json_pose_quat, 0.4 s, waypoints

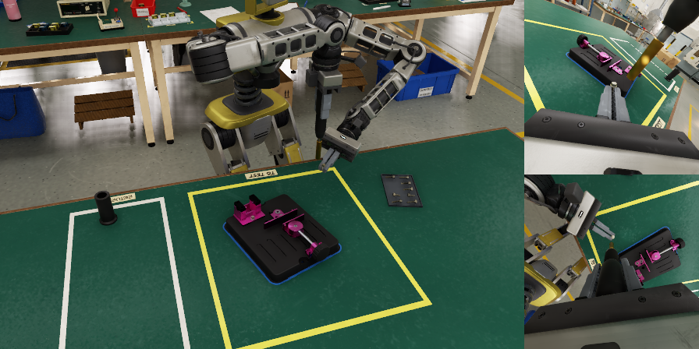R 364 -66 275, 0 0 -100, 92 -38 0, 34. L 372 -44 88, 30 -91 -28, -90 -37 23, 4. Base. Camera 1107 -809 841, -64 48 -60, 60 80 0
{"right": {"position": [0.364, -0.066, 0.275], "rotation": [0.002, -0.831, -0.557, 0.000], "gripper": 0.034}, "left": {"position": [0.372, -0.044, 0.088], "rotation": [0.407, 0.701, -0.389, 0.438], "gripper": 0.004}, "base": [0.000, 0.000, 0.000]}

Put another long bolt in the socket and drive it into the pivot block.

{"right": {"position": [0.364, -0.066, 0.276], "gripper": 0.024}, "left": {"position": [0.362, -0.057, 0.093], "rotation": [0.332, 0.660, -0.381, 0.555], "gripper": 0.000}}
